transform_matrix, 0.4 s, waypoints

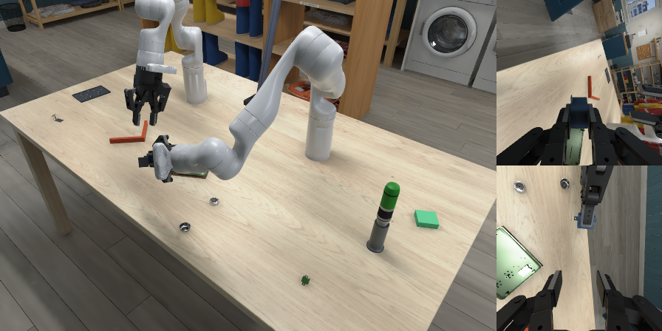R 561 23 259, 39 12 -91, 92 -10 38, 47. L 617 121 187, -3 -90 -44, -36 -41 84, 20. Camera 1103 897 831, -60 -52 -61, -66 75 0
right matrix: 0.045 0.921 0.387 0.561 0.987 -0.101 0.125 0.023 0.154 0.376 -0.914 0.259; gripper: 0.047
left matrix: 0.934 -0.356 -0.025 0.617 -0.179 -0.408 -0.895 0.121 0.308 0.841 -0.445 0.187; gripper: 0.020

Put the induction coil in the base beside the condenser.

right matrix: 0.122 0.888 0.442 0.585 0.975 -0.190 0.113 0.032 0.184 0.418 -0.890 0.260
left matrix: 0.894 -0.435 -0.103 0.613 -0.184 -0.149 -0.971 0.066 0.408 0.888 -0.214 0.211; gripper: 0.000
